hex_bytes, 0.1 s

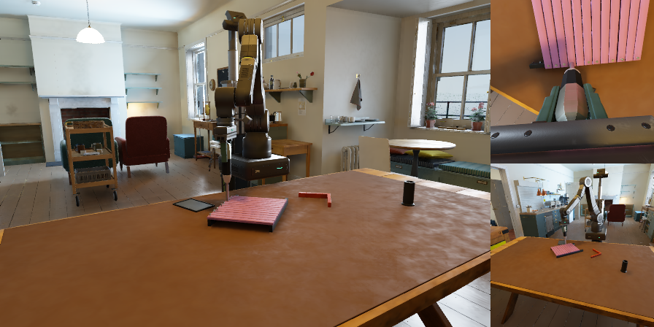R -74 215 1250, 0 100 0, -29 -1 -96, 33. Base. Camera 415, 0 19 98, 100 1 0

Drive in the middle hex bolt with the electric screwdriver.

800800800800800800FF5800800800
